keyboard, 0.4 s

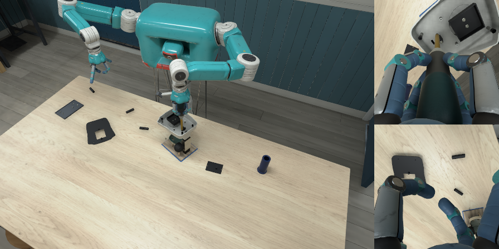R -462 779 1089, 0 100 0, 96 0 -30, 12, tips 0 -12 111, 96 0 109, 0 13 112, -95 0 109. L -36 772 790, 1 100 1, -80 1 60, 22, tips 0 20 122, 17 0 122, 0 -16 122, -18 0 123. Base. Camera 1079, -1 74 67, 100 1 0

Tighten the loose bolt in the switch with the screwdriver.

L> f1 w1 x15 index 1 0 1
